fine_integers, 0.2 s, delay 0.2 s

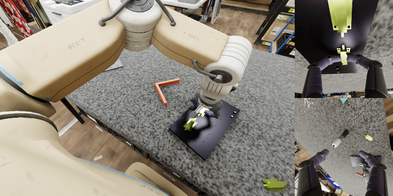R 393 -371 311, 34 1 -94, -82 50 -29, 80, tips 0 -49 146, 0 48 146. L 466 -5 20, 32 -8 -94, 25 97 0, 8, tips 0 13 130, 0 -12 130. Base. Head 33 51. Camera 102 39 459, 53 34 -78, 54 -84 0
39317,-37094,31094,-14161,24452,-2405,8044,0,-4862,14589,0,4842,14629,46650,-477,2042,3563,27837,-538,828,0,1312,12954,0,-1176,13020,0,0,0,5687,8913

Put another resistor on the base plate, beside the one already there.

39303,-37091,31107,-14160,24447,-2407,8050,0,-4939,14596,0,4891,14637,46686,-431,2047,3559,27835,-535,1669,0,1753,12966,0,-1668,13041,1,4,0,5673,8911
